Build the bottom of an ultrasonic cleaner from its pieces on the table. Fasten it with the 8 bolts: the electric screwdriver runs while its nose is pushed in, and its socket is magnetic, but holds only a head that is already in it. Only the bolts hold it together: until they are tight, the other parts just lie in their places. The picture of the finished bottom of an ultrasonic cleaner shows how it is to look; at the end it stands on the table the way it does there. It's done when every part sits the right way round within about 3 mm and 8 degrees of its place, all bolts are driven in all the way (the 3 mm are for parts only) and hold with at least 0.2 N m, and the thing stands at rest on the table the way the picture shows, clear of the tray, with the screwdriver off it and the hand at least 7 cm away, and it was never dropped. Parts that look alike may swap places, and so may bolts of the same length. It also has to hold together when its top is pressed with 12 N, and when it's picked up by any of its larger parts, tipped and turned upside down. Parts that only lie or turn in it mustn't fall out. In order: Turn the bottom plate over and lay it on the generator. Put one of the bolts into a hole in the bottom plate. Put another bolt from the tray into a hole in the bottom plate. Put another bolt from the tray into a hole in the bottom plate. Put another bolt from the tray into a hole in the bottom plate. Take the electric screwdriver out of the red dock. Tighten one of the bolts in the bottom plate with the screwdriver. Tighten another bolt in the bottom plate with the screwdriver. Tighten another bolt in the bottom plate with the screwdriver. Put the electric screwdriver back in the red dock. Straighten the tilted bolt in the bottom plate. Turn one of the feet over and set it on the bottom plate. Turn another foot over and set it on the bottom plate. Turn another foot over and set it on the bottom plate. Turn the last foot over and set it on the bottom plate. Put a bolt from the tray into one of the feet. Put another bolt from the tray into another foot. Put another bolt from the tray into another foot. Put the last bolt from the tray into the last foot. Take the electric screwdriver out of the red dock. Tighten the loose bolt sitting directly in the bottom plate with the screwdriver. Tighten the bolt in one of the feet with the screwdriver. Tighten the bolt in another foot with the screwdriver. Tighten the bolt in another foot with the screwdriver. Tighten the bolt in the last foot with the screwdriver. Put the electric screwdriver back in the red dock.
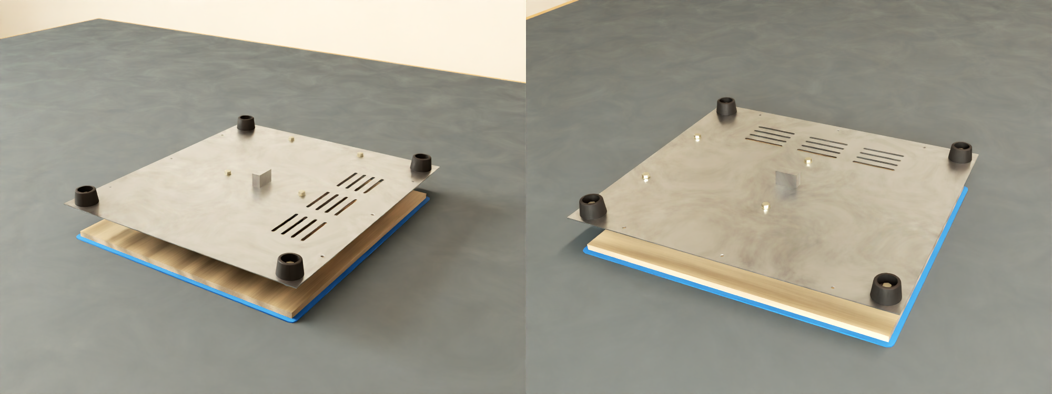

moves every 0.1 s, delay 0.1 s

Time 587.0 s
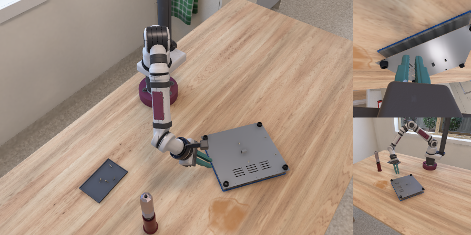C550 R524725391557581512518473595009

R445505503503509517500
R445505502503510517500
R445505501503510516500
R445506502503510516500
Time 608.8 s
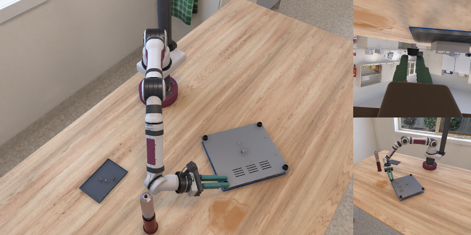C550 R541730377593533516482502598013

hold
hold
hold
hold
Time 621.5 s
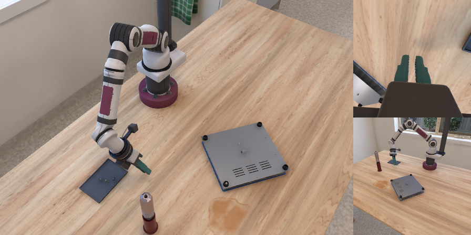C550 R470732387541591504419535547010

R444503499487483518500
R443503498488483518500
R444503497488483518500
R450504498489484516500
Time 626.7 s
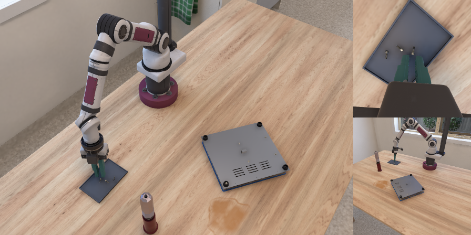C550 R432738386502599484400503505010

R500506500500507500500
R501507500
R501507500
hold
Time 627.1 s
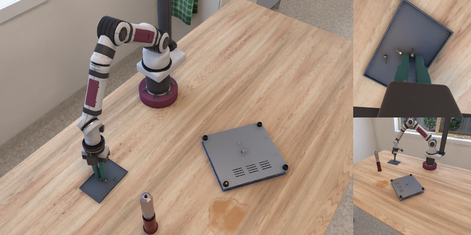C550 R432741386500599484401503514010

hold
R500500500500500500490
hold
hold
hold
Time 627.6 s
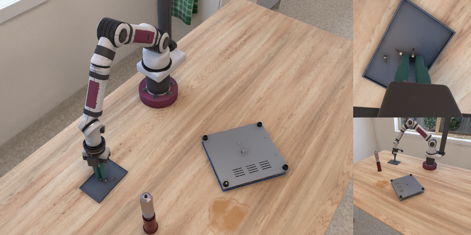C550 R433741386500599485401503514006

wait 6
R499500500
hold
R499499501
R499499501
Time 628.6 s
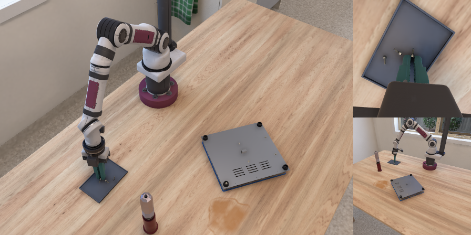C550 R432741386501599485401503514006

R498500500
hold
R499501500500500500514
R500501500500500500504
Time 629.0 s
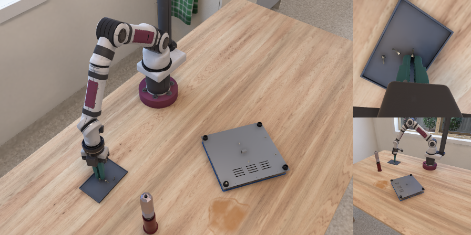C550 R432741386501599485401503514006

hold
R500500500
hold
hold
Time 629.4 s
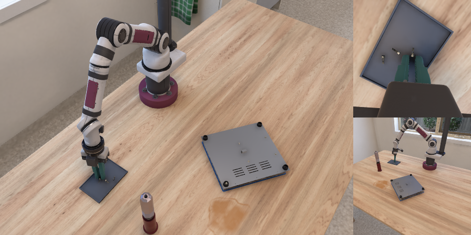C550 R432741387500599485401503514009

hold
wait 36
R500500500500501500500
R500500499499502500500
R500501498499503500500
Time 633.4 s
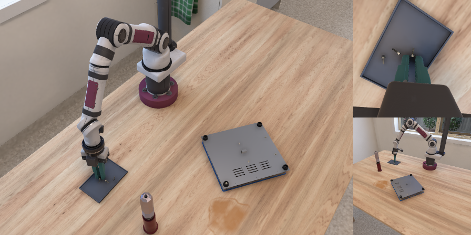C550 R432741386500599485401503515009

R500501498
hold
hold
R500501500500500500491
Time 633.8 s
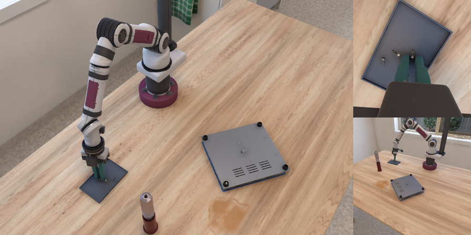C550 R432741386500599484402503517009

hold
hold
hold
hold
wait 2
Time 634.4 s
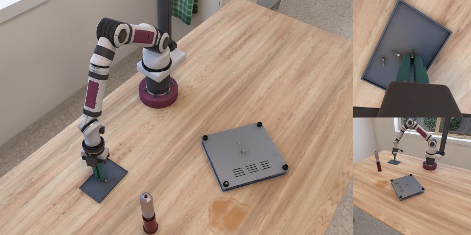C550 R432741386500599484402503517006

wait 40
R501500500
R504495501501501499500
R508487502503501498500
R520484508507502496500
R534485514512504493500
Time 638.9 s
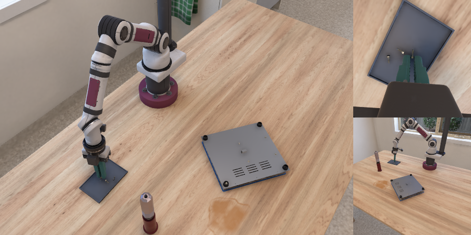C550 R434738387501599486402504519006

R545487519516505491500
R549488521519506489500
R551489523520506489500
R552489524520506489500
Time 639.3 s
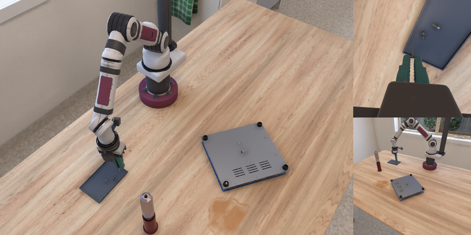C550 R452733394513599508404510528006

R552490525520506490500
R550491524520506490500
R550493524521507490500
R553494524521507489500
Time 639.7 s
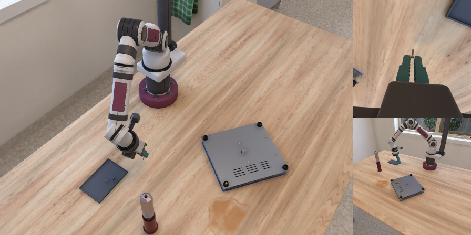C550 R473729403527591532409513539006

R554493523521506489500
R553493522521506489500
R553493522522506490500
R553492522522506490500
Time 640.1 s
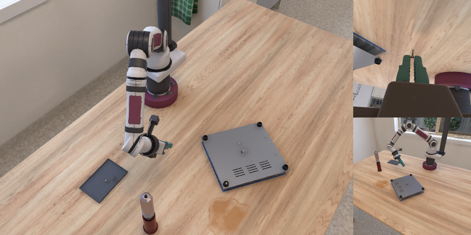C550 R494726411542574553414513550006

R553492522522506490500
R553493521522507490500
R549496519521506490500
R544500517519506491500
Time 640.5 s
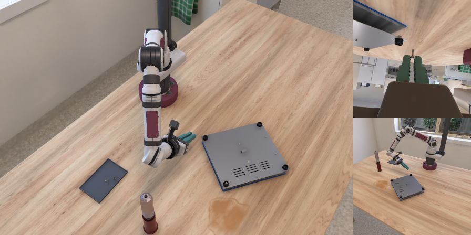C550 R518723420556545570420506560006

R530507512513505494500
R515512505507503497500
R505510501
R501505500
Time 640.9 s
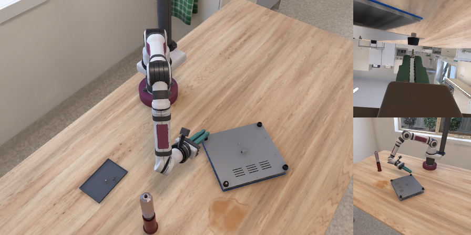C550 R526727423561533572423502564006

hold
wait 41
R501501500
R501502500
R501503501
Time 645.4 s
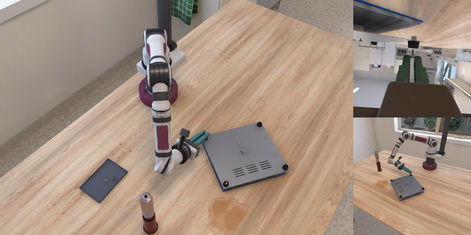C550 R526727423561533572423502564006

hold
R500502500
hold
R499501500
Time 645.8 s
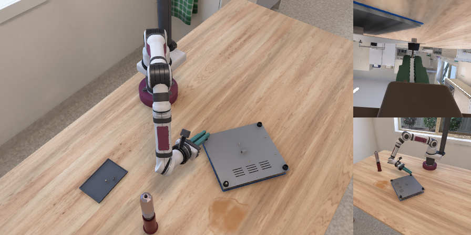C550 R526728423561533572423502564006

R500501500
R500502500
hold
R500501500
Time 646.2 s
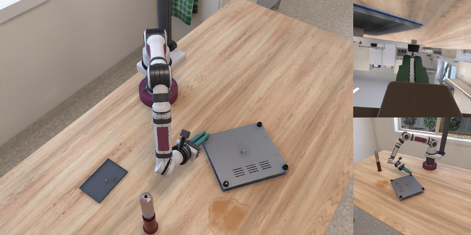C550 R526729423561533572423502564006

R500501500
hold
R500501500
R500501500
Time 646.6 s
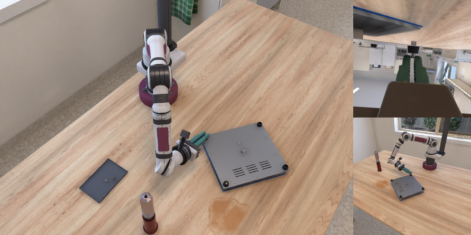C550 R526729423561533572423502564006

R500501500
R500502500
hold
hold
R500501500
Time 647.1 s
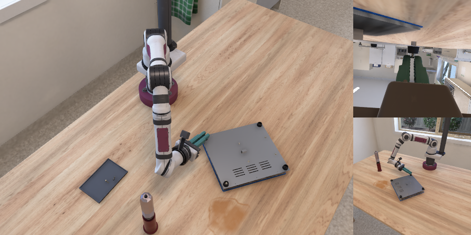C550 R526729423561532572423502564006

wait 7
R500502500
hold
hold
hold
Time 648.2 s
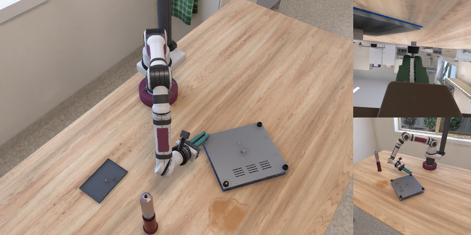C550 R526729423561532572423502564006

R500501500
hold
R500502500
hold
